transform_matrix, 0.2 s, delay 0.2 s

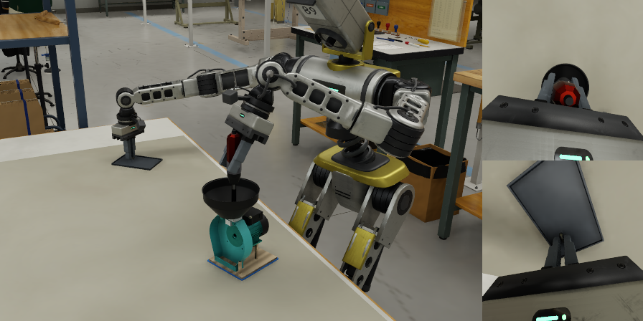R 369 -651 16, -1 0 -100, 97 25 -1, 8. L 571 111 276, 47 -12 -88, -26 -97 0, 30. Base. Camera 1278 920 724, -62 -68 -38, -74 67 1
right matrix: -0.252 0.968 -0.009 0.369 0.968 0.252 0.000 -0.651 0.002 -0.008 -1.000 0.016; gripper: 0.008
left matrix: 0.847 -0.257 0.466 0.571 -0.227 -0.966 -0.120 0.111 0.481 -0.004 -0.877 0.276; gripper: 0.030
base: 0.000 0.000 0.000

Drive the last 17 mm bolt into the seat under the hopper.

right matrix: -0.252 0.968 -0.009 0.370 0.968 0.252 0.000 -0.651 0.003 -0.009 -1.000 0.016; gripper: 0.009
left matrix: 0.847 -0.257 0.466 0.571 -0.227 -0.966 -0.120 0.111 0.481 -0.004 -0.877 0.275; gripper: 0.000
